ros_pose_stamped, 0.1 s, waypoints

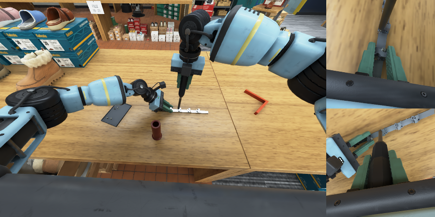R 572 -63 946, -2 1 -100, -17 -99 -1, 27. L 568 -18 782, -1 -74 -68, -100 2 0, 19. Base. Camera 201 4 1265, 60 3 -80, 5 -100 0
right_pose: {position: {x: 0.5717, y: -0.0634, z: 0.9461}, orientation: {x: -0.996, y: 0.085, z: 0.010, w: 0.005}}
right_gripper: {position: 0.0273}
left_pose: {position: {x: 0.5679, y: -0.0176, z: 0.7816}, orientation: {x: 0.642, y: -0.652, z: 0.282, w: 0.288}}
left_gripper: {position: 0.0194}
base: {forward: 0.0000, left: 0.0000, turn_left: 0.000}

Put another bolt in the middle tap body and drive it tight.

right_pose: {position: {x: 0.5718, y: -0.0634, z: 0.9430}, orientation: {x: -0.996, y: 0.085, z: 0.009, w: 0.001}}
right_gripper: {position: 0.0000}
left_pose: {position: {x: 0.5681, y: -0.0175, z: 0.7818}, orientation: {x: 0.639, y: -0.651, z: 0.288, w: 0.291}}
left_gripper: {position: 0.0000}
base: {forward: 0.0000, left: 0.0002, turn_left: 0.000}
